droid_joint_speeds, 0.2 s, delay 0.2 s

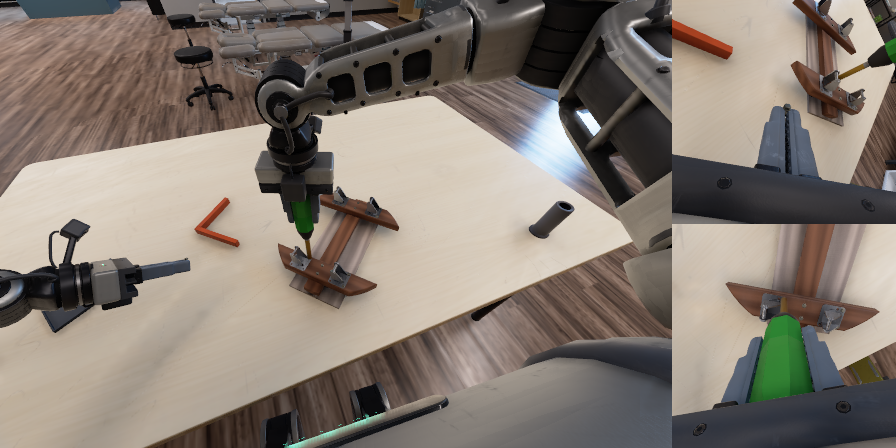R joints 104 20 -108 99 -78 75 93, 415 -39 193, 0 0 -100, -29 -96 0, 33. L joints 20 71 -43 108 -56 37 -37, 414 204 119, 33 -80 -50, -64 -58 50, 2. Torso joints 412. Base. Head -15 50. Camera 114 -20 521, 62 -17 -77, -26 -97 0

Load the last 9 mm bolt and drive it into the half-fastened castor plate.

[-0.01, -0.01, 0.00, -0.01, 0.00, 0.00, 0.00, 0.79, -1.07, -0.50, 0.82, 0.18, 0.54, 0.11, -1.84, 1.00, 0.000, 0.000, 0.000, 0.00, 0.00, 0.00]
